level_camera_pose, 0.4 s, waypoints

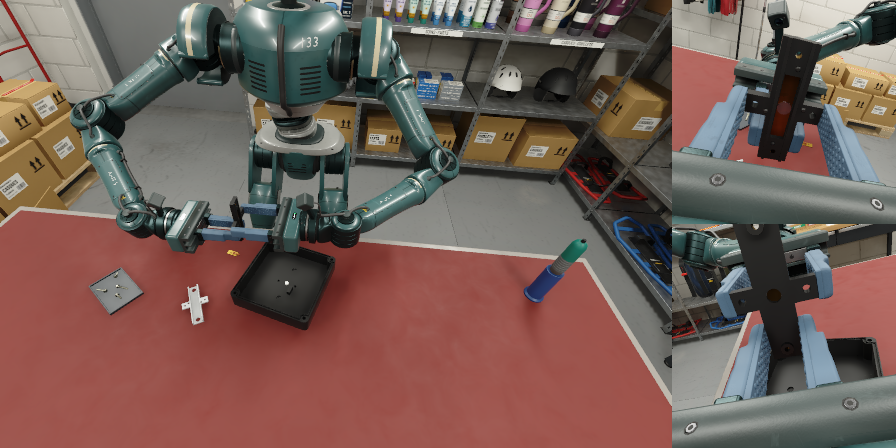R -184 477 445, 100 0 -7, -7 0 -100, 24. L -166 446 443, -100 1 7, 7 -1 100, 58. Base. Camera 677, 4 71 70, 100 -5 0
R454619361600500493493500400024 L459611361400501507507499600058 B500500500

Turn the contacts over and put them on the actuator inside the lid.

R454619361600500493493500400040 L458611361400501507507499600048
